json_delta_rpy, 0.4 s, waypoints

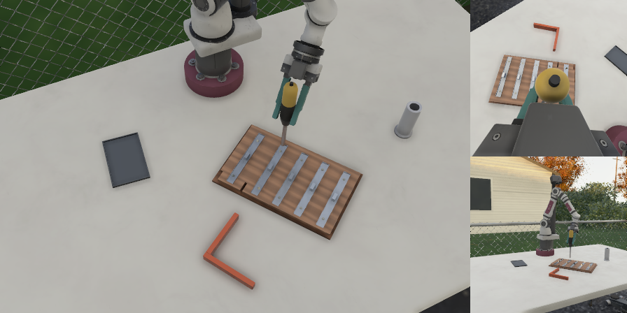R 335 40 169, 38 -49 -79, -79 -62 0, 32. Camera 942 -367 1071, -51 23 -83, 42 91 0

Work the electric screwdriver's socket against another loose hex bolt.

{"arm": {"position": {"x": -2.3, "y": 2.2, "z": 5.0}, "rotation": {"roll": -0.1, "pitch": 0.0, "yaw": 0.0}, "grip": 0.00}}
